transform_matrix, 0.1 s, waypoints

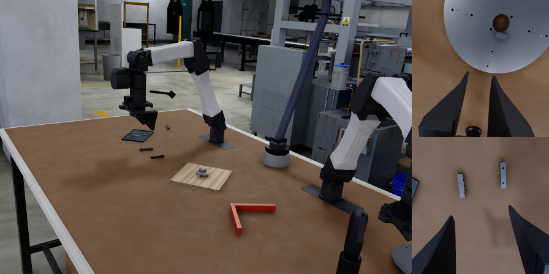R 397 -295 121, 0 -1 -100, 3 100 -1, 75. L 208 625 82, -5 -4 -100, 18 98 -5, 32. Camera 1032 922 531, -57 -76 -31, -81 58 6
right matrix: -0.999 0.032 0.004 0.397 0.032 0.999 -0.008 -0.295 -0.004 -0.008 -1.000 0.121; gripper: 0.075
left matrix: -0.982 0.183 -0.048 0.208 0.185 0.982 -0.045 0.625 0.039 -0.053 -0.998 0.082; gripper: 0.032

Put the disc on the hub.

left matrix: -0.978 0.201 -0.046 0.176 0.204 0.978 -0.053 0.639 0.034 -0.061 -0.998 0.061
